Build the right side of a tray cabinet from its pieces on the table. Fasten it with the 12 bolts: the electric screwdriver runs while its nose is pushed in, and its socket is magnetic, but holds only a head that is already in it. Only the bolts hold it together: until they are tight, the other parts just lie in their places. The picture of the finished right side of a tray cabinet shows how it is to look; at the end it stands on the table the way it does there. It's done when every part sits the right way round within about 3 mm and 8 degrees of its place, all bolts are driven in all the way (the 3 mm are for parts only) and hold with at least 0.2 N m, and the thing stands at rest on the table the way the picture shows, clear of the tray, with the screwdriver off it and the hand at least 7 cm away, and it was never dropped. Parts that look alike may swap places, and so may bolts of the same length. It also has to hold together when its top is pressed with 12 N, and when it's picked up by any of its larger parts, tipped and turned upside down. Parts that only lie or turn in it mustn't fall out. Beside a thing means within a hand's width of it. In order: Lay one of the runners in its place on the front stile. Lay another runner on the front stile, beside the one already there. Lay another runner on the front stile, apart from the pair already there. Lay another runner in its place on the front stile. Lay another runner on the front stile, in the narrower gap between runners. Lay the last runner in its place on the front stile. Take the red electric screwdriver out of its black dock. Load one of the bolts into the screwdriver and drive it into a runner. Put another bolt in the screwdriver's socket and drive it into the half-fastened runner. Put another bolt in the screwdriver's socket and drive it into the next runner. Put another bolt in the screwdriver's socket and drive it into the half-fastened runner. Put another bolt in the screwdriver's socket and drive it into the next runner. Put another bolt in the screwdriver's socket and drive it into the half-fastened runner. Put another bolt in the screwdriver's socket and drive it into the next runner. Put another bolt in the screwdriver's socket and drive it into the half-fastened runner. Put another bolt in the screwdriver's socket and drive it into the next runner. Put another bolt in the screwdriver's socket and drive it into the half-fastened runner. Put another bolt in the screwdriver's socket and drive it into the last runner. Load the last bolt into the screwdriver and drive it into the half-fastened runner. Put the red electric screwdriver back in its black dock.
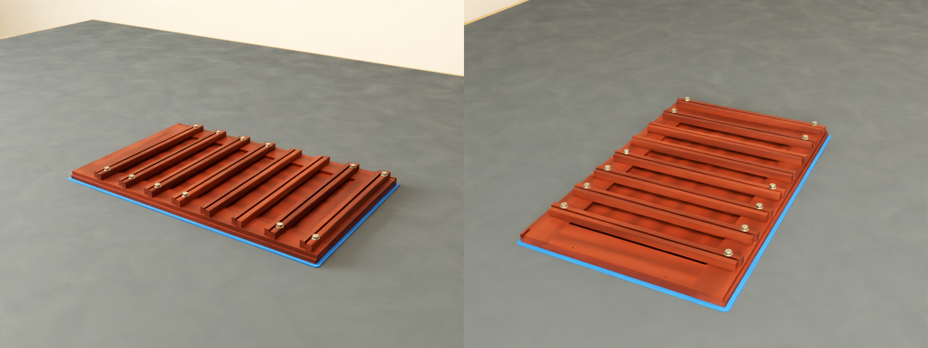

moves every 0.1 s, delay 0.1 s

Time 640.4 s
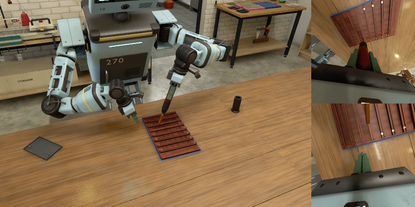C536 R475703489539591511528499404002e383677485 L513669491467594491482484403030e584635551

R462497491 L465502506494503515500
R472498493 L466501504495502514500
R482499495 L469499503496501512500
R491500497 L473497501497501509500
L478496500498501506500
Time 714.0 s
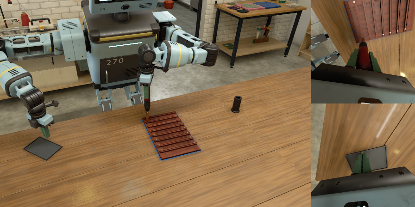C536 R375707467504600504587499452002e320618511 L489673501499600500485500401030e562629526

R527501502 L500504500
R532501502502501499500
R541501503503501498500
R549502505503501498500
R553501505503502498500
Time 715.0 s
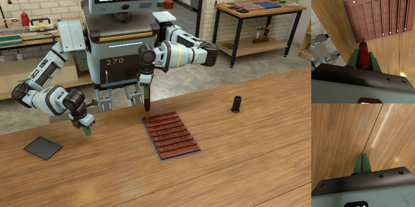C536 R423707470511598514584498446002e347669497 L489673501499600500485500401030e562629526

R552501505504502497500e539505479
R551501505504502497500
R551500505504502498500
R551500505503502498500
R552500505503502497500
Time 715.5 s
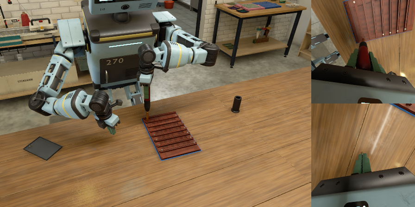C536 R452707473516596521582499443002e369673486 L489673501499600500485500401030e562629526

R552500506503502497500
R551501506503502498500
R551500505504502498500
R552500504504502497500
R551500504503502497500
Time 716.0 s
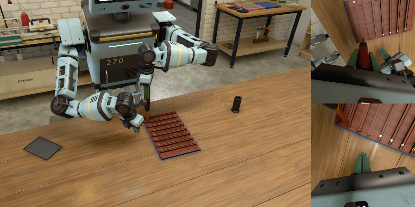C536 R481707475521594527580500440002e395675482 L489673501499600500485500401030e562629526

R547501504503502498500
R542502503502501498500
R532506503502501498500
R522508502
R512510501
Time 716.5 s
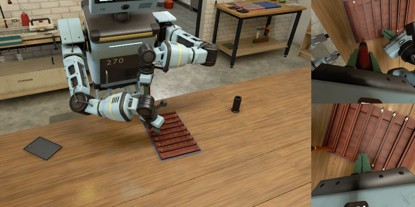C536 R503709477525592531578500438002e416672484 L489673501499600500485500401030e562629526

R505509500
R501507500
R499505500
hold
hold
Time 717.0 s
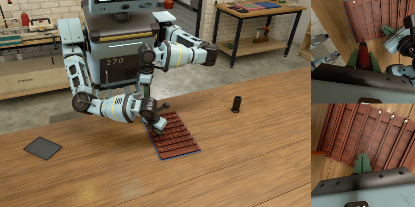C536 R505712477526592531578499438002e419673485 L489673501499600500485500401030e562629526

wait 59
L500503500
L500494500
R499504500 L500484501
R499501500 L499485501
R500496500 L500491500
R499492500500501500500 L500496499
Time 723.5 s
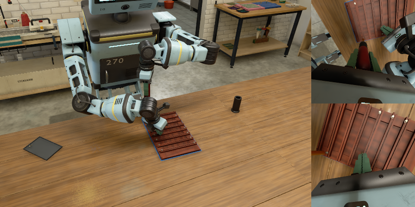C536 R505712477525592531578500437002e419673485 L489669501499600500485500401030e561626525

R497489501500501499500 L500496499500500501500
R489489501500504499500 L501496499499501503500
R481490502500507500500e480509500 L502497498498501505500
R471492505500510501500 L502499497497501508500
R462493506500514501500 L503501496496502512500
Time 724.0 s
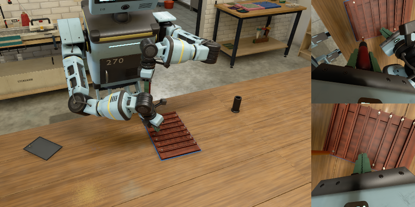C536 R501706478528592529574499433002e413674484 L490667501495600499484498401030e564627527

R455495507500517501500 L504503496496502514500
R452496508500518501500 L504503495495502515500
R451496508501518500500 L504503495494502515500
R453496508501517500500e451510514 L504503495495503515500
R458497507501515500500 L504502495495503515500
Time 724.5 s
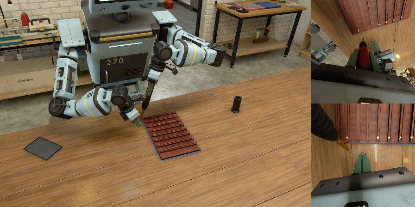C536 R476703482535592518549499413002e387681487 L491669498469595491482485403030e574636538

R464498505501513500500 L504502495495502515500
R474498504501510500500 L502501495495502513500
R483499503501507500500 L498499494495501511500
R491500501 L495497494497501508500
L493497496498501506500
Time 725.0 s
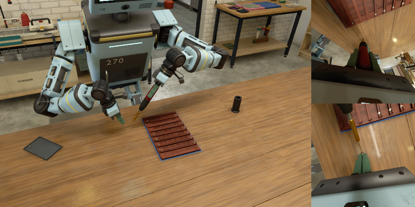C536 R459701485539591511528500404002e369682494 L492669495445582485484472405030e581645550

L493496497
L494496498
L496497499
L498499500500500501500
hold
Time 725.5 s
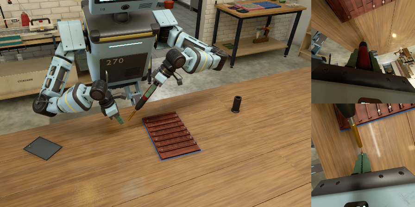C536 R458702485539592511528500404002e368682494 L489668493441579484485469406030e580646548

L501499500
hold
hold
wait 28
R503500501
R507501503
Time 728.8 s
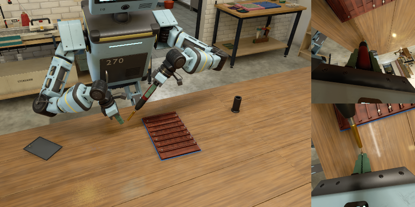C536 R459702485539592511528500404002e368682494 L489668493440579484485469406030e580646549

R509502503
R508502502
R505499502
R503497501
R502496501
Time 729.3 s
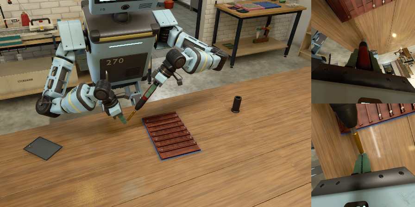C536 R462702486539592511528500404002e372683494 L489668493440578484485469406030e580646549

R500496500
R500496500502500494500
R500497500504500487500
R501498501504500484500
R502498501504500483500
